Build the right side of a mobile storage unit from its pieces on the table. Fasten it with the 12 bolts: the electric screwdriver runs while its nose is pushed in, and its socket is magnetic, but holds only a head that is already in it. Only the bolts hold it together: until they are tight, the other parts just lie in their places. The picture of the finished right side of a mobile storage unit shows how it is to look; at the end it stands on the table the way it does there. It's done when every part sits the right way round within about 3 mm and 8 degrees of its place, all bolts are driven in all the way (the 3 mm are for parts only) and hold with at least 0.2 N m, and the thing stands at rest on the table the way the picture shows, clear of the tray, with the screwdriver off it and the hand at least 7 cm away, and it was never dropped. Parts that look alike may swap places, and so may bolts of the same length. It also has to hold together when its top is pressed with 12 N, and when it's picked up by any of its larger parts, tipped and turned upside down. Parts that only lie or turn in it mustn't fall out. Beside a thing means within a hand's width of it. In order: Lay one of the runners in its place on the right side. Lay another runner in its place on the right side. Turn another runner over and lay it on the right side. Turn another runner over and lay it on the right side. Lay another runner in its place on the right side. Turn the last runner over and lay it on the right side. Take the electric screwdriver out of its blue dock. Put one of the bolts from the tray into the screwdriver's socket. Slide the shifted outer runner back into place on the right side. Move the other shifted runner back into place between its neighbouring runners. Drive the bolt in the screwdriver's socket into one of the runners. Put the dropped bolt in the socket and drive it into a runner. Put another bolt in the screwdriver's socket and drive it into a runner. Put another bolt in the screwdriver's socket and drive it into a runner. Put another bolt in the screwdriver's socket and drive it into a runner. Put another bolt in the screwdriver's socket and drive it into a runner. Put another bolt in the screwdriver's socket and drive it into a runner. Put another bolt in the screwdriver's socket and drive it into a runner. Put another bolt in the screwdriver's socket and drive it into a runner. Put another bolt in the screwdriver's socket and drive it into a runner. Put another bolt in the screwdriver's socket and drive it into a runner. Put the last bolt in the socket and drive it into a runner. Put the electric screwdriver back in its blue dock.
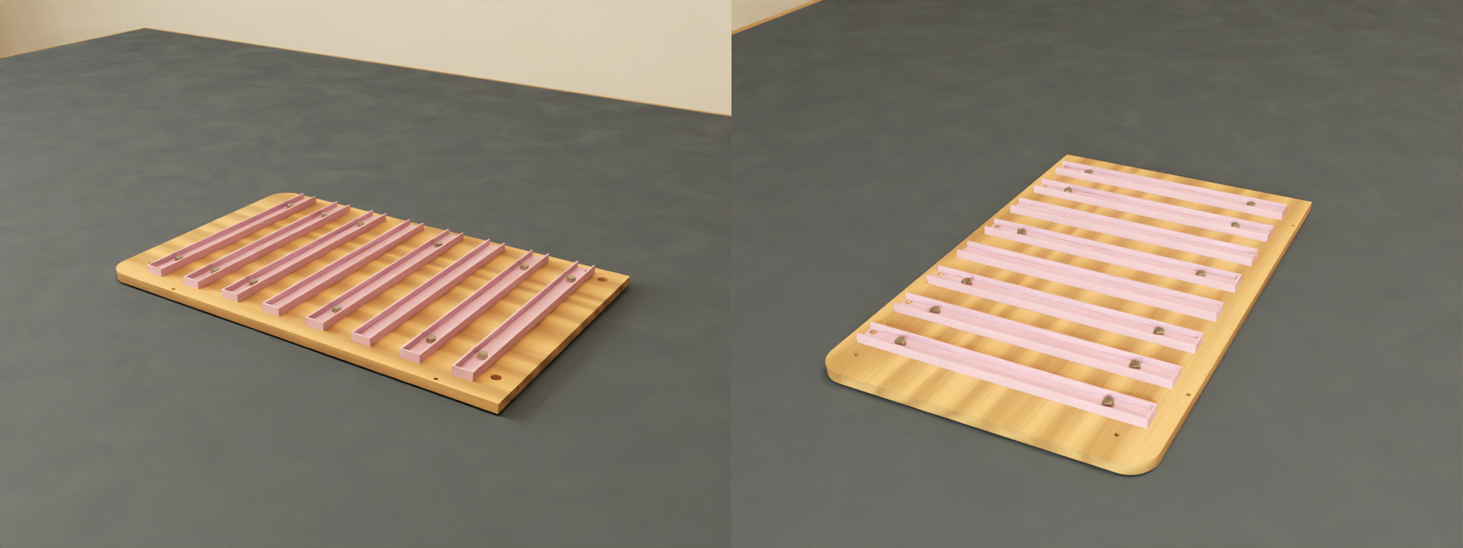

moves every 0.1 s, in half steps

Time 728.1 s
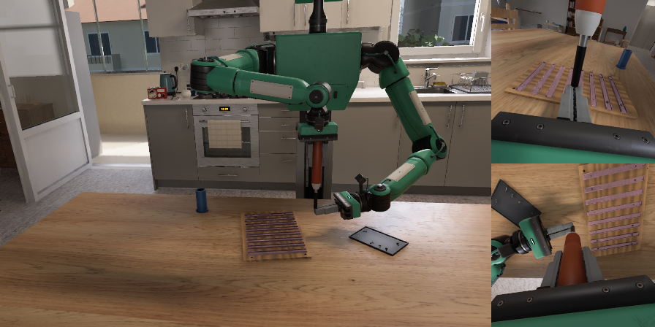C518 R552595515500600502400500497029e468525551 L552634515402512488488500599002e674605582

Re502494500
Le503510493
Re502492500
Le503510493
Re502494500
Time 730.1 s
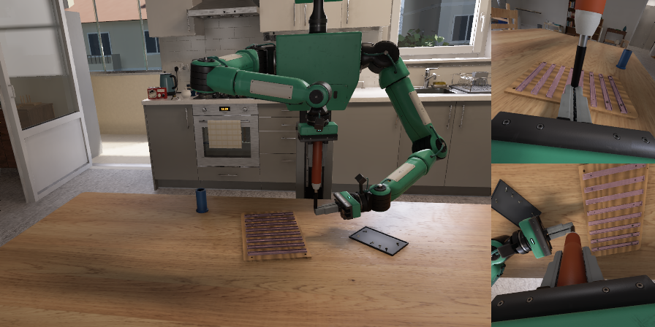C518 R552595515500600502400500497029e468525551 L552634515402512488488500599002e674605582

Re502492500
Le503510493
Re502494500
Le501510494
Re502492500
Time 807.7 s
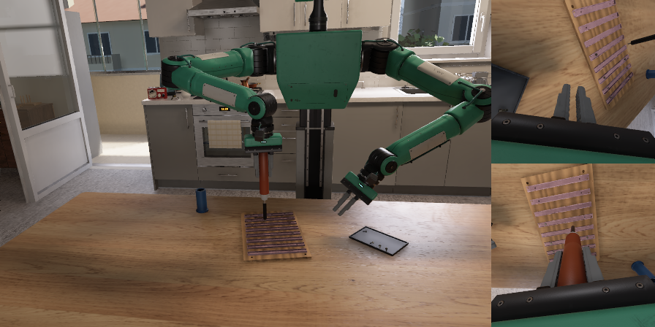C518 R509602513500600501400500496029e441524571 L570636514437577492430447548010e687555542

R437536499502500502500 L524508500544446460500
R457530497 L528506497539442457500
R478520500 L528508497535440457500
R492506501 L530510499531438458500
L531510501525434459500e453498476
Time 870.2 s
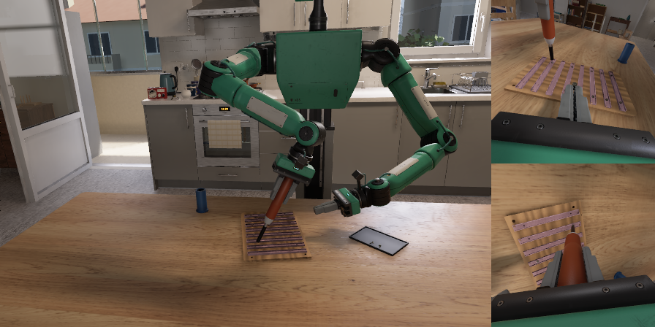C518 R520611493459591499409459497029e475527548 L552634515403521488488500599002e678598575

R517422525500500467500
R521428537501500461500
R526436544503500459500
R533446547501500461500
R545450549501500469500
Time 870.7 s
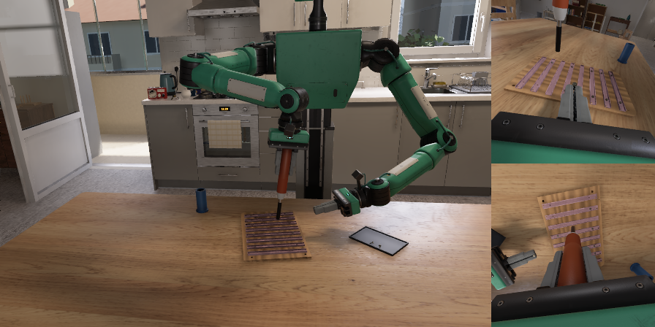C518 R526594502490600500401490496029e458522557 L551634515403521488488500599002e678598575

R562454550500500480500
R580462549502500489500
R587476546e540490475
R583494542
R567506535
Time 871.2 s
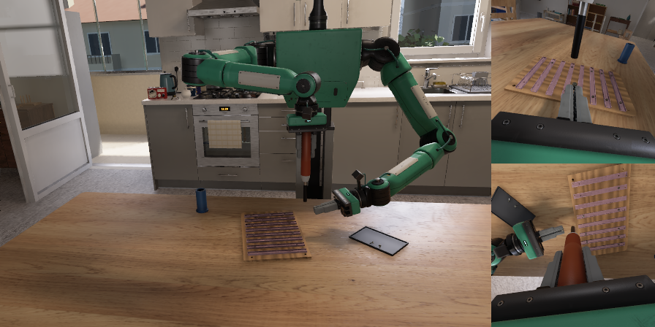C518 R544587513500600501400500496029e462520554 L552633515403521488488500599002e677597576

R543514525
R523512514
hold
hold
hold
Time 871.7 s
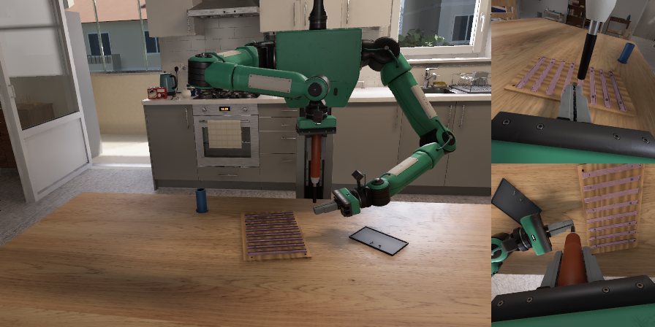C518 R552590517500600501400500496029e467522552 L552634515403521488488500599002e677597576

R500496502
hold
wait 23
R500500498
R499506494
R497508494
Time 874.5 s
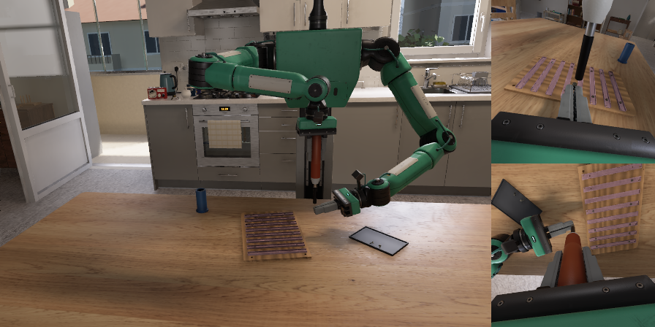C518 R552591516500600501400500496029e467523552 L552634515403521488488500599002e677597576

R498508498
hold
hold
L500496502
R500496502
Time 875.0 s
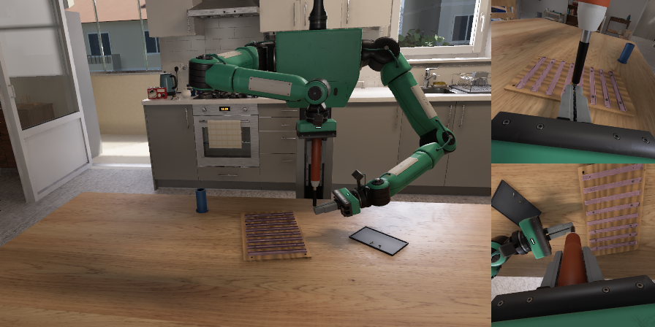C518 R552592515500600501400500496029e467523552 L552633515403521488488500599002e677597576

hold
hold
hold
L498498502
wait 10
R498498502
R498502502
R501506504
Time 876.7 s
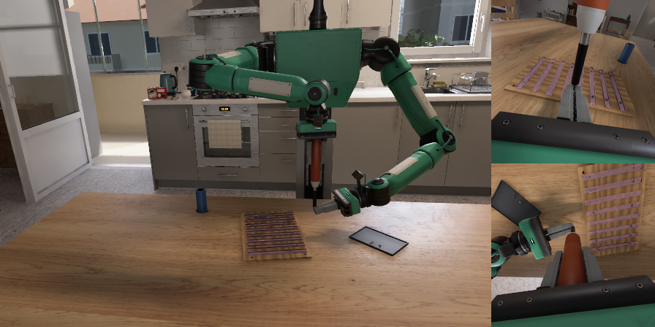C518 R552593515500600501400500496029e467524552 L552633515403521488488500599002e677597575

R501506504
R501508504
R499512504
R499512504 L498494502499500504500
L498494500498500513500
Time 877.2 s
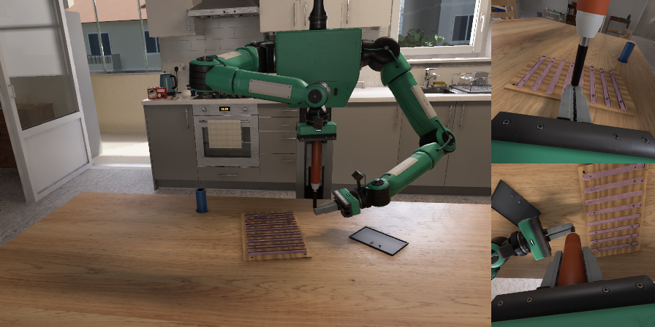C518 R552594515500600501400500496029e467525552 L552634515403521488488500599002e677598576

L498494500498500521500
R501504504 L496492501497500527500
R499504504500500500500 L496494503496500523500
L498494502
R498500502 L500494502500498502500
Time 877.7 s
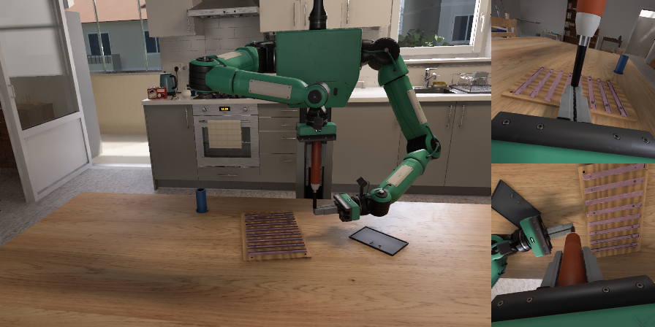C518 R552595516500600500400500496029e467525552 L551634515401505488488500599002e669605585

R500496502 L500494502502498489500
R500494502 L500496502502500486500
R501496504 L502496502500500490500
hold
hold
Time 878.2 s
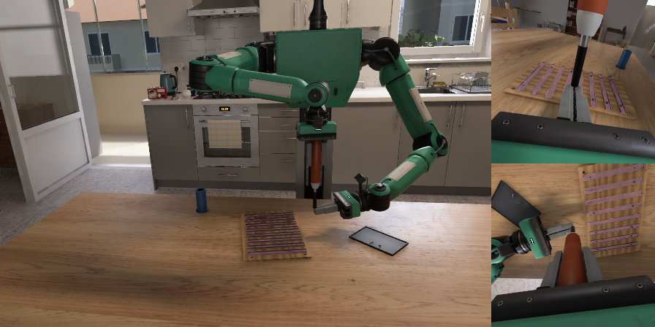C518 R552594516500600500400500496029e467524552 L551634515402513488488500599002e673602581

hold
hold
hold
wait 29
L498498502500500500515
L498498502500500500512
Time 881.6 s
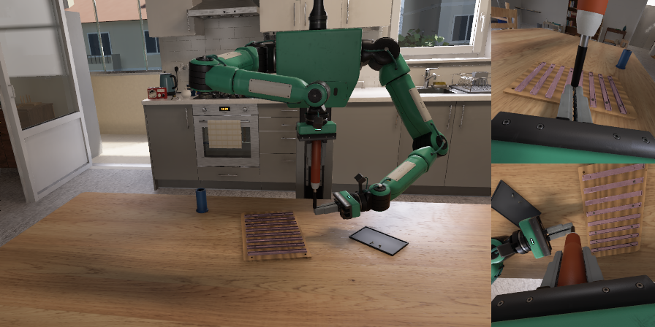C518 R552594516500600500400500496029e467524552 L551634515402513488488500599014e673602581

hold
hold
hold
R495490497 L513498502498500498500
R490484488 L529496503497500494496
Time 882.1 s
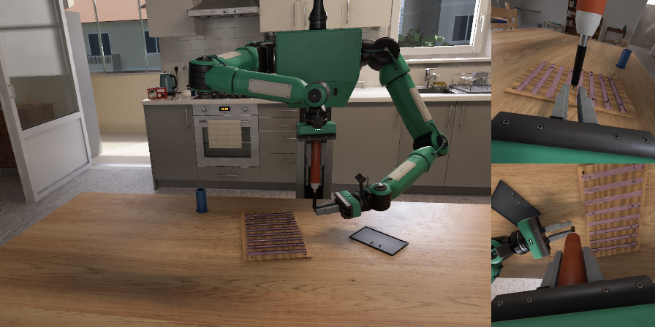C518 R551594515500600500400500496029e467524552 L553634515402513488488501599009e674602581

R475494472 L542498497486504480500
R460512458 L548500485471510460500
R450534448 L548500475458516446500
R445548443 L545502470455520441500
R446550447 L541504470455526441500
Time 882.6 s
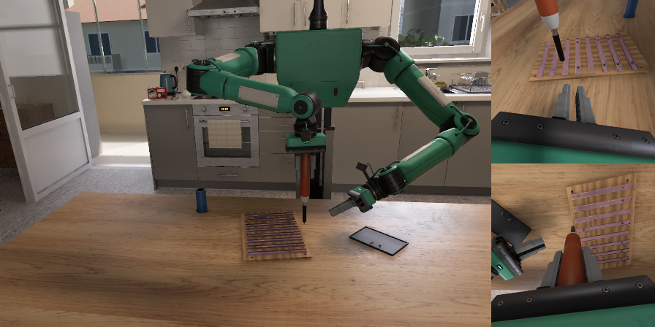C518 R540601502500600501400500496029e465527553 L565634510413548490507533594010e688582564

R452544456 L540502471457532441500
R466532469 L538502473461538440500
R481522483 L536504473463540439500
R491510494 L534506474467546441500
R496502499 L532506474472550442500
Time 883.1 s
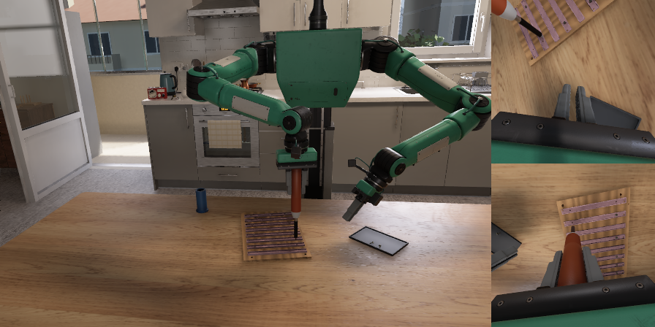C518 R534609496500600500400500496029e464532554 L575636502446584493559544568010e686563546

L532506472478554445500
L532508474482556446500
L534508472487560448500
L536508471489562451500
L537512469495566458500
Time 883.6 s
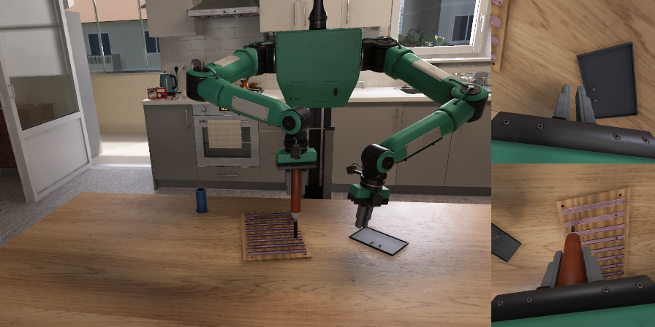C518 R534609495500600500400500496029e464532554 L584639493486599498597514519010e672553533

L541516468498570466500
L547526467498568478500
L552536471498562490500
L541540481500544498500
L523534490500520500500
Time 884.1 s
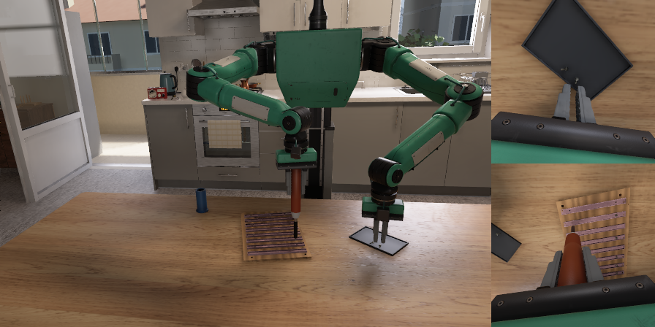C518 R534609496500600500400500496029e464532554 L595647486499600500595501469010e667551531

L508522497
L500508500
hold
hold
hold
hold
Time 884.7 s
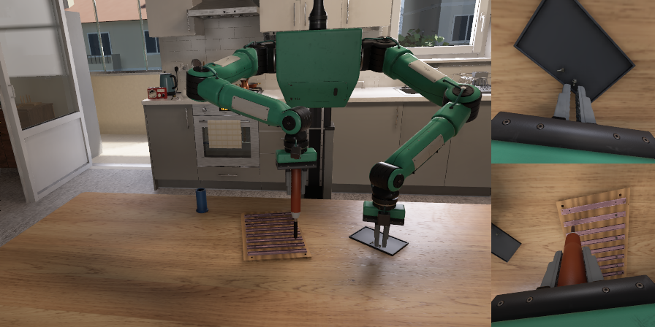C518 R534609496500600500400500496029e464532554 L595650485499600500595500469010e666553531

L500498502
hold
hold
hold
hold
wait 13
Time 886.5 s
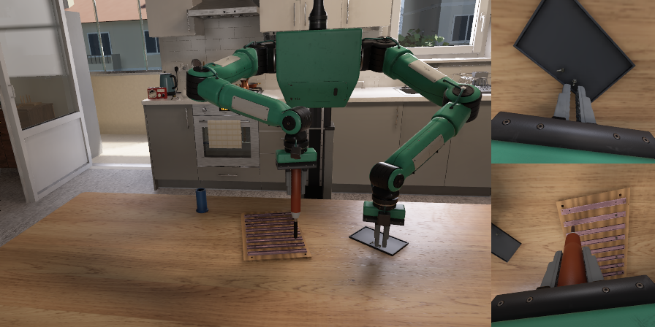C518 R534609496500600500400500496029e464532554 L595650485499600500595500469010e666553531

hold
hold
hold
hold
hold
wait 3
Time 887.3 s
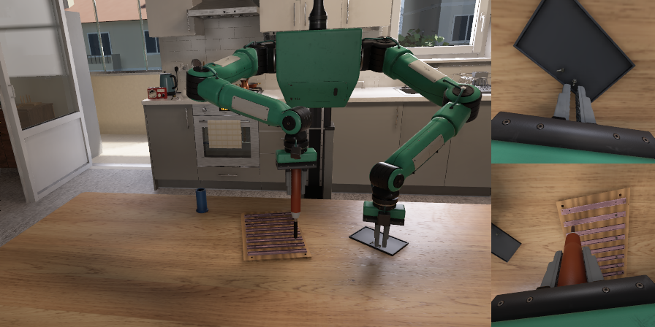C518 R534609496500600500400500496029e464532554 L595650485499600500595500469010e666553531

hold
hold
hold
hold
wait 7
R500496500
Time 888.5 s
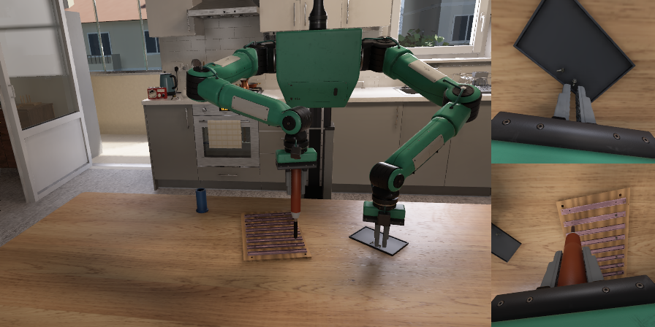C518 R534609496500600500400500496029e464532554 L595650485499600500595500469010e666553531

R501500496 L501498504496500503500
R501504492 L501498506495500507500
R503506491 L501498506494500511500
R501504494 L501498506492500512500
R500502498 L503500506494500509500
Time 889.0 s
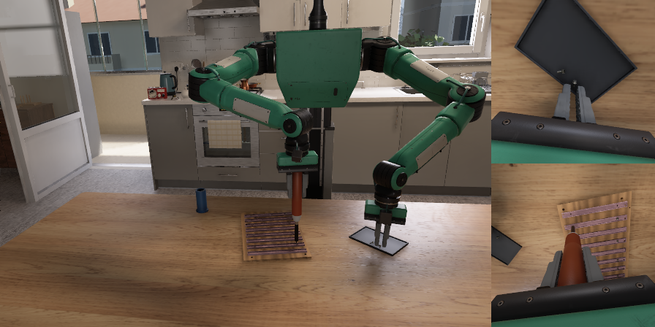C518 R534610493500600500400500496029e466533553 L596649486494600496595505469010e671553533

L501500506495500507500
R499498504 L501504504
L499506504498500502500
L499506504
R500496502 L500504502
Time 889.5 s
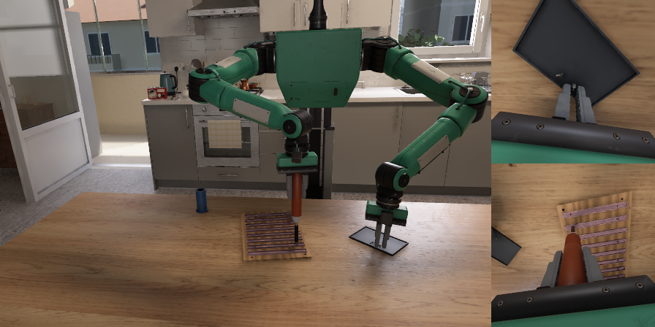C518 R534611493500600500400500496029e466533553 L596651487489599493595508468010e673554534

L500502502
hold
L500498502500500500497
hold
hold
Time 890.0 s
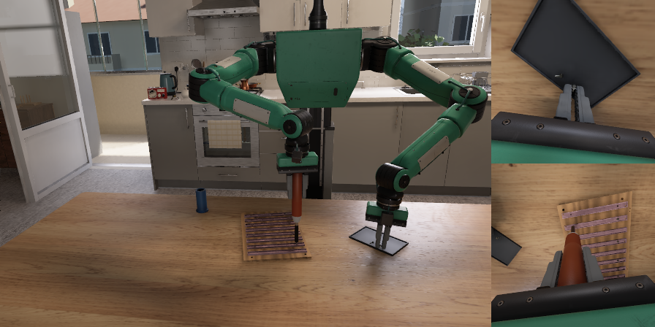C518 R534611493500600500400500496029e466533553 L596652487489599493595508468006e673554534

hold
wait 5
L505496505503500495500
L512492508506500491500
L514494510508500486500
L514500510507500484500
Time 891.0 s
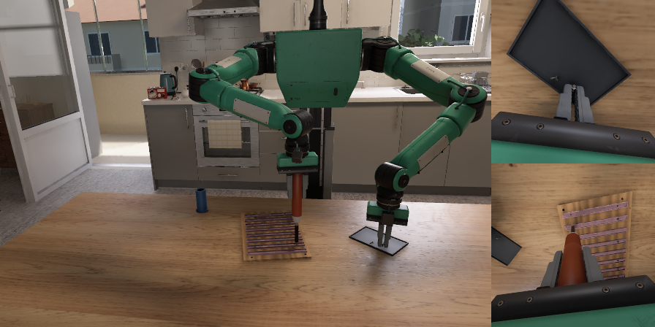C518 R534611493500600500400500496029e466533553 L598651488496600498595503469006e672553533

L509502506506500489500
L505500503503500495504
hold
hold
hold
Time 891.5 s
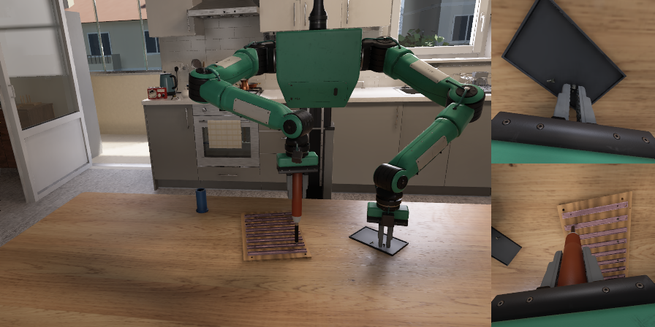C518 R534611493500600500400500496029e466533553 L599652488500600500595500469010e670553532

hold
hold
hold
L498492498
L497486494
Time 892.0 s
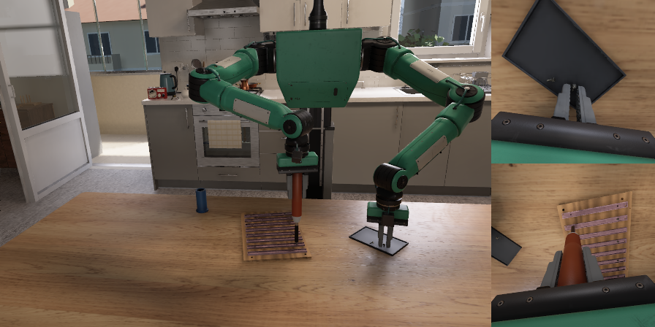C518 R534611493500600500400500496029e466533553 L599651488500600500595500469010e670553532

L497486494
hold
hold
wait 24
L498498502500500500503
R500498502 L498504500
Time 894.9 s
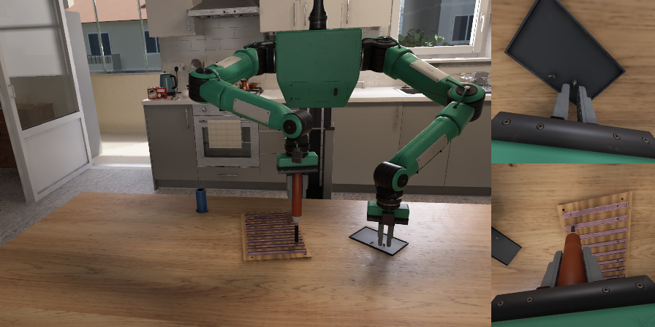C518 R534611493500600500400500496029e466533553 L599650487500600500595500469013e669552532

R500500502 L500510500500502500495
R501502504 L500512502
R501504504 L500508502
R500504502 L498504502
R500506502
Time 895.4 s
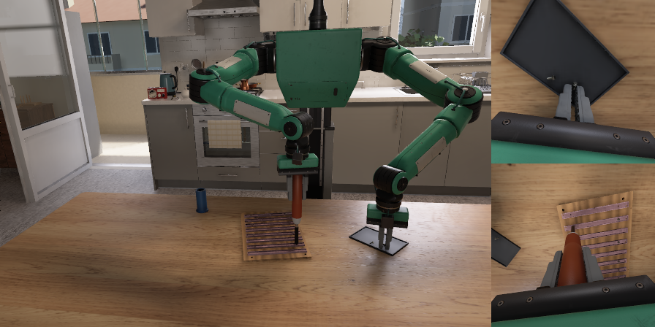C518 R534613493500600500400500496029e467534553 L599652487500600500595500468007e668554532

hold
hold
L500500502500500500493
hold
hold
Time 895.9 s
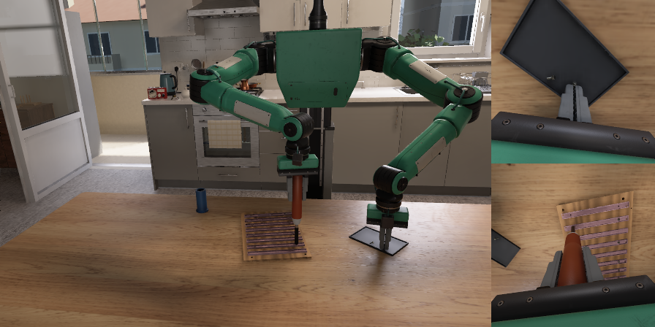C518 R534613493500600500400500496029e467534553 L599652487500600500595500468002e668554532

hold
hold
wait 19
L498498502
R500506502 L498486502500498500500
R500510502 L499468504500492500500
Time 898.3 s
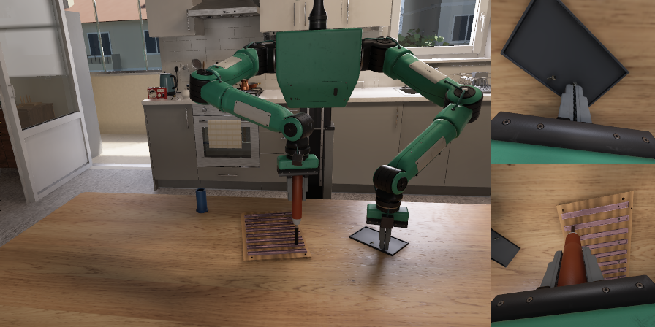C518 R534613493500600501400500496029e467534553 L599652487500600500595500468002e668553532

R500510502 L495446507498470500500
L491434516500446502500
R501506504 L478440524501432508500
L469454532501428518500
L464468537503428530500e538506520
